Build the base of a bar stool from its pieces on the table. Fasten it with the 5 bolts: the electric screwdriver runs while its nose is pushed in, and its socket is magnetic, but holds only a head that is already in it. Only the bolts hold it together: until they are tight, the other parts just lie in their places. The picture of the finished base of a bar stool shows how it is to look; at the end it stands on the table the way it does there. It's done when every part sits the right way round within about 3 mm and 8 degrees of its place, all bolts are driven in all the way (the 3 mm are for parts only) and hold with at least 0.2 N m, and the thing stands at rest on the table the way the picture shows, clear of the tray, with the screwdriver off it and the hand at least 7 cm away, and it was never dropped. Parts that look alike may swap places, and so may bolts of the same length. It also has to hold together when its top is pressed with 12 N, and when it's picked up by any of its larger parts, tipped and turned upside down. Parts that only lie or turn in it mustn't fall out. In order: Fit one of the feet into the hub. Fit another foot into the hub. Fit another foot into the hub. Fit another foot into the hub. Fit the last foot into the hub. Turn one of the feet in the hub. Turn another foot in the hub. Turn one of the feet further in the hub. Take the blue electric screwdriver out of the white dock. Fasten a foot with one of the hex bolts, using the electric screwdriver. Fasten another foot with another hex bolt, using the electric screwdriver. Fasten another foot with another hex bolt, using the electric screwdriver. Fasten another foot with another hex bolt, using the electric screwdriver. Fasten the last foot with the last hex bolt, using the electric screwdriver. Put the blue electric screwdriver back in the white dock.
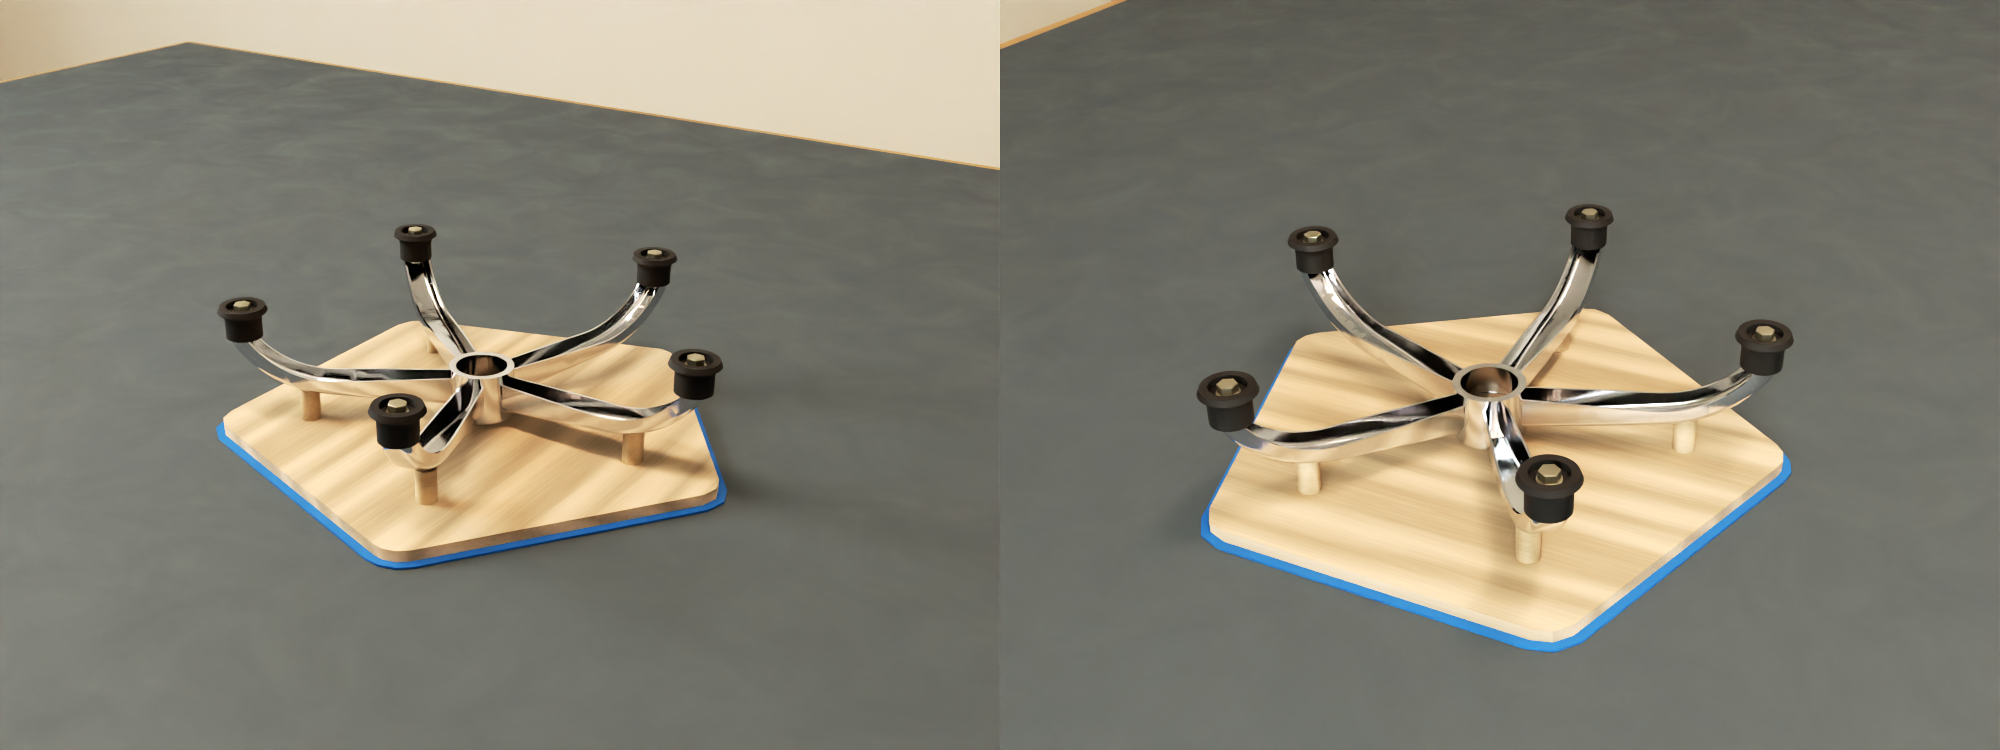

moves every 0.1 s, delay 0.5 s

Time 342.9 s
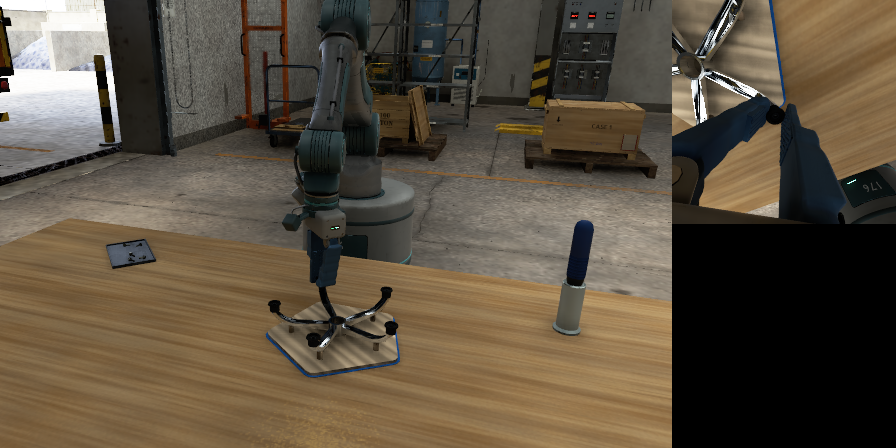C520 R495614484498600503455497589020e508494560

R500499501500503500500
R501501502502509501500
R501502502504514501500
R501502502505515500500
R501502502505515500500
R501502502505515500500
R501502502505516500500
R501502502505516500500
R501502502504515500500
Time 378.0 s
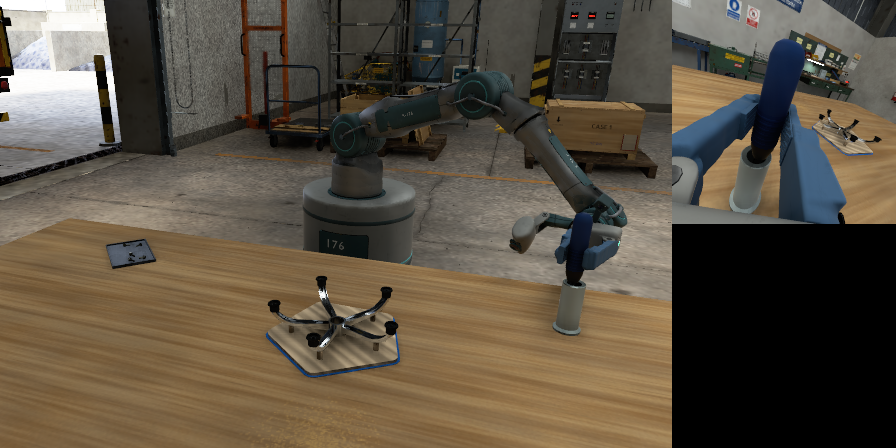C520 R602588462438500421421500562028e587531565

R498478500
R499485501
R500490503
hold
hold
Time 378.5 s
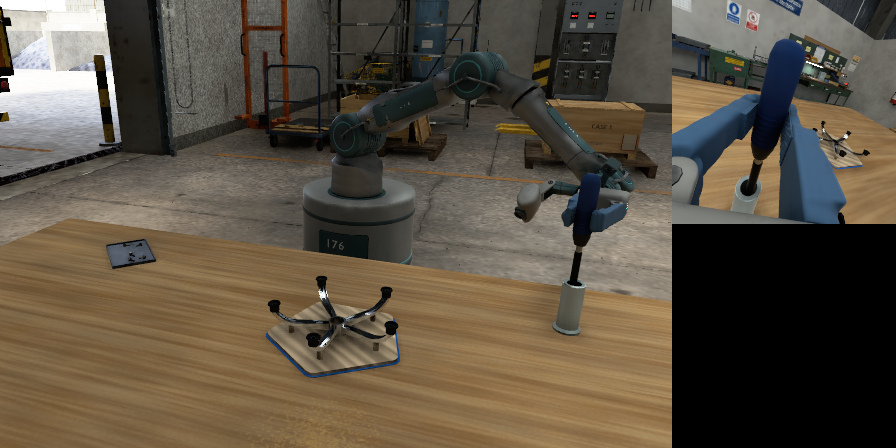C520 R602571462438500421421500562028e584521568

hold
hold
hold
hold
hold
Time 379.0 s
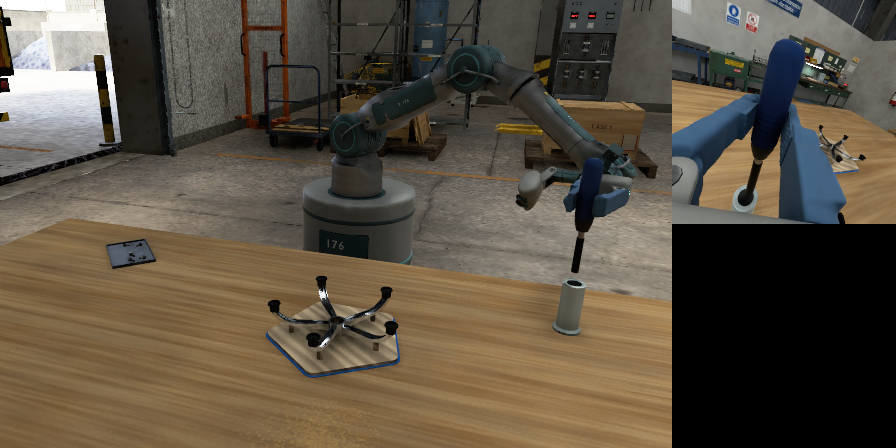C520 R602566462438500421421500562028e583517570

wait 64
R498498502
R495498503499501499500
R490498506499503497500
R481498510498506495500
R471498515496509493500
R463499519495512491500
R459500522495514490500
R459502523494514489500
R459503524494514489500
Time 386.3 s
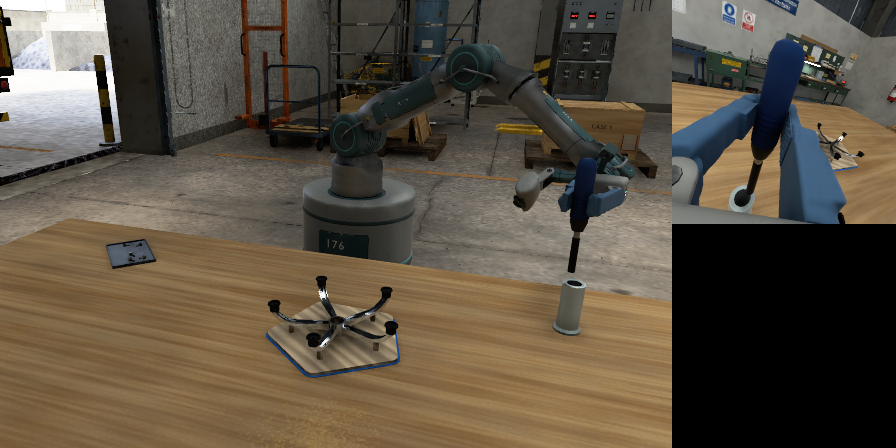C520 R599566463436500423423503564028e582516570

R459502525495515489500
R460500526495515489500
R461501527494515489500
R462503527494515489500
R463504526494515488500
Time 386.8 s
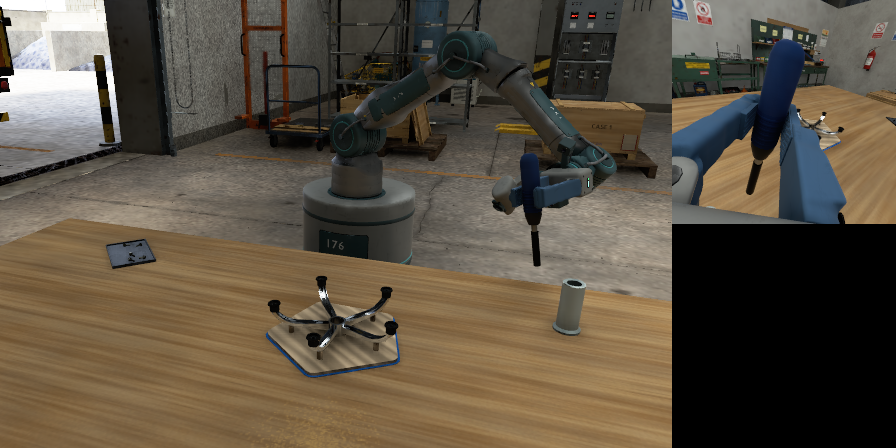C520 R579567473422506438441522578028e577510570

R463504526494514488500
R463504527494514489500
R465504527495515489500
R467505525495515489500
R468506524494514489500
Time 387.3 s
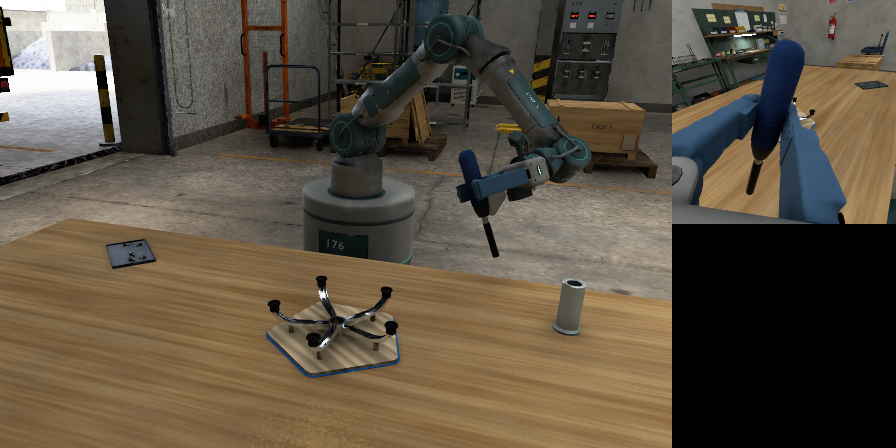C520 R559569487410518459469540586028e569501571

R470507525494514489500
R472506525494514488500
R473506524494514488500
R474506523494514489500
R474507523495514489500
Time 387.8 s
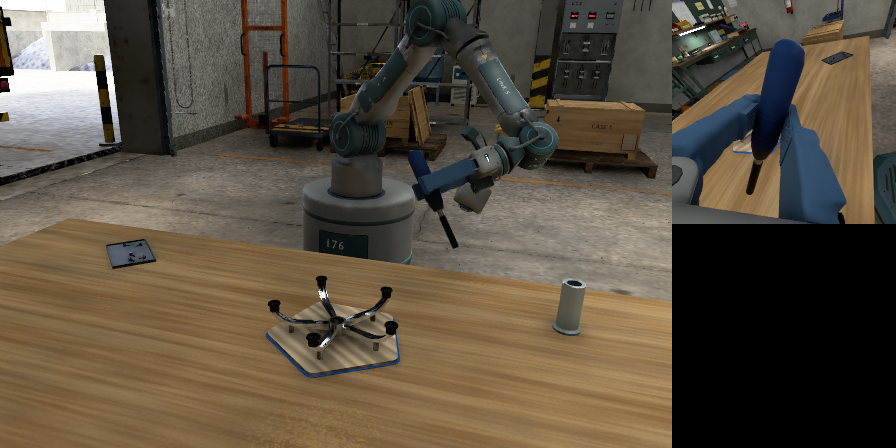C520 R540573500408533481501552585028e558493574

R473507523495514489500
R474506522494514489500
R476505521494514489500
R477504521494514489500
R477504520494514489500
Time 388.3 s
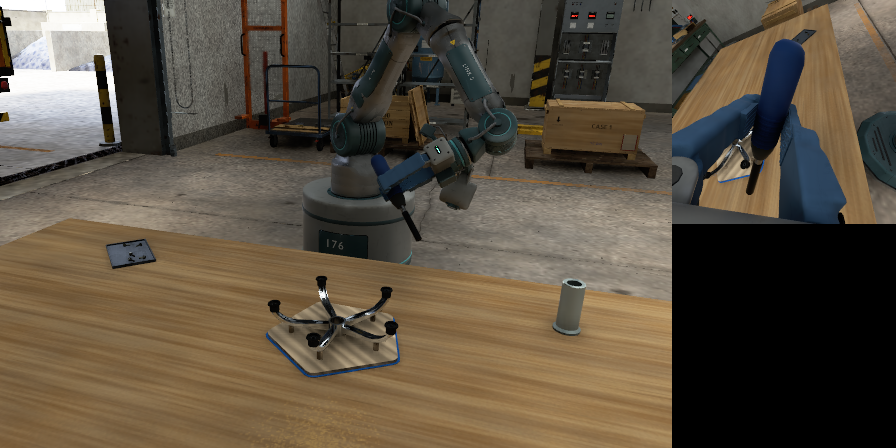C520 R524578513415553501537558573028e545483579

R479504519494513490500
R481505519494513490500
R482505518494514489500
R481504516494514489500
R482503515494513489500
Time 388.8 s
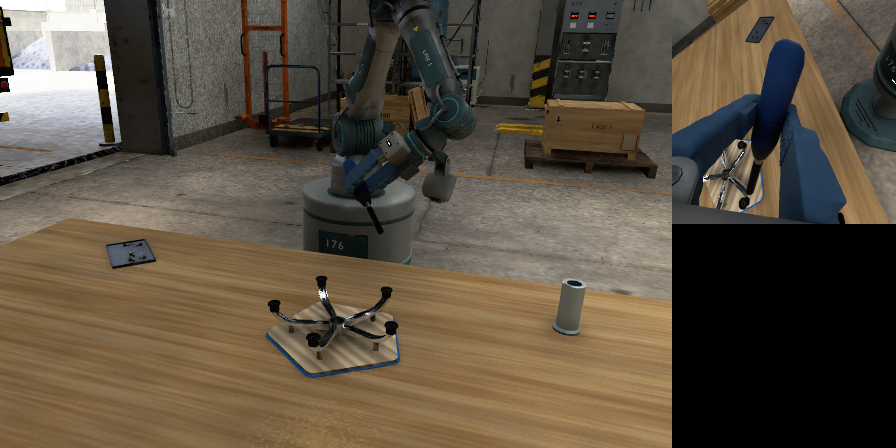C520 R512582524428568514563555555028e535478584

R483503514494513490500
R485502513495511492500
R489501510496509493500
R493500506498506495500
R496500503499504497500
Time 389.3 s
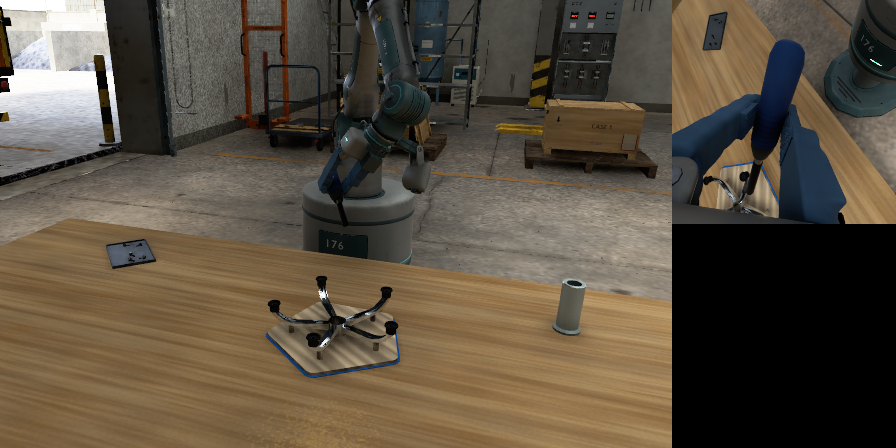C520 R501585533448583521584544531028e525473592

hold
hold
R500498501
hold
hold
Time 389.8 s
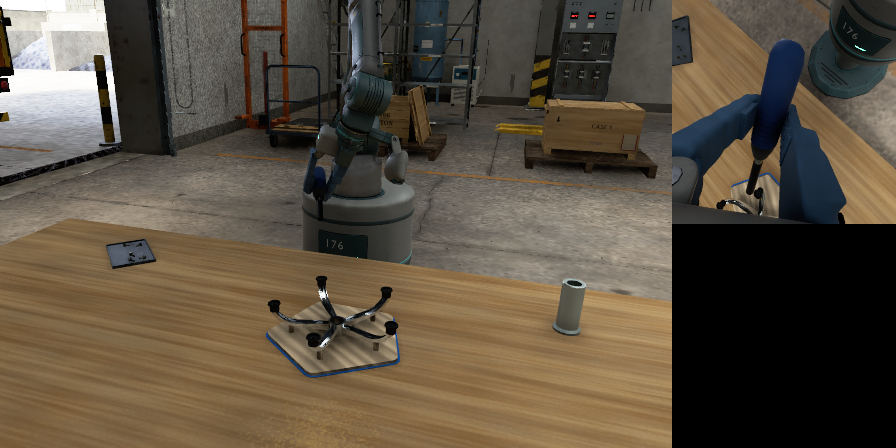C520 R495587538464591523593534513028e518470598

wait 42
R499499502
R497501504499502500500
R493503507498504499500
R487506511498507497500
R481508515498510496500
R475510518497512495500
R472511520496514494500
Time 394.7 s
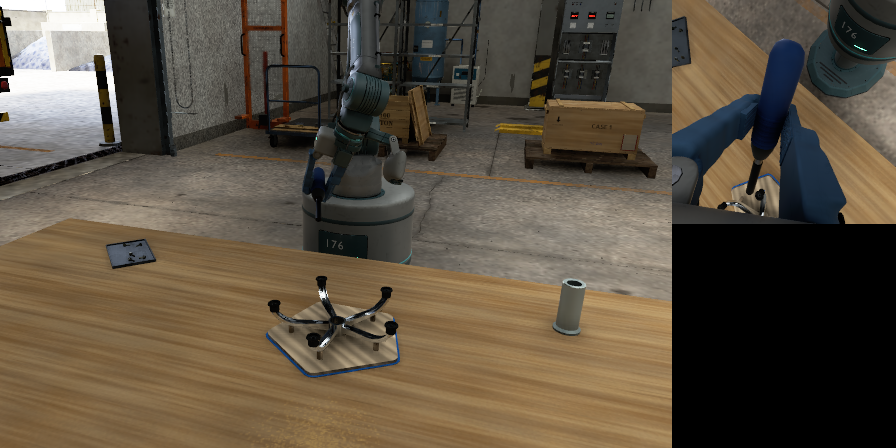C520 R495587538465591523594533512028e518470598

R471512519496515494500
R471513517496515494500
R471512517496515494500
R470510518496515494500
R469510517497515494500
